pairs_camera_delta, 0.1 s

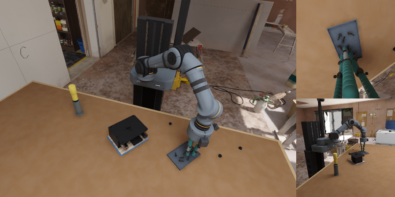R 208 265 776, -8 78 63, -88 -35 32, 20. Base. Camera 704, 8 -77 -63

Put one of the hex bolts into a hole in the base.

position x=+0 y=+4 z=+4 | base forward=+0 left=+0 turn_left=+0.0
